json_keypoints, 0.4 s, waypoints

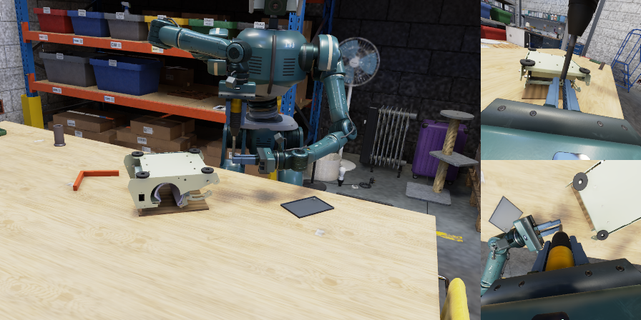R 465 -129 262, 0 0 -100, 0 -100 0, 35. L 466 -121 132, 8 -100 -1, -100 -8 0, 9. Base. Camera 1680 -133 579, -94 2 -35, 0 100 6
{"right": {"points": [465.5, -129.1, 381.7, 465.2, -102.2, 261.6, 465.0, -156.8, 261.8]}, "left": {"points": [456.2, -1.0, 133.4, 451.3, -121.8, 131.9, 480.2, -119.5, 131.9]}, "base": [0.0, 0.0, 0.000]}

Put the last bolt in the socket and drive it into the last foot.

{"right": {"points": [465.5, -130.2, 397.1, 465.2, -120.7, 277.1, 465.2, -140.8, 277.2]}, "left": {"points": [455.4, 0.2, 135.2, 450.3, -120.6, 132.6, 479.7, -118.2, 132.5]}}
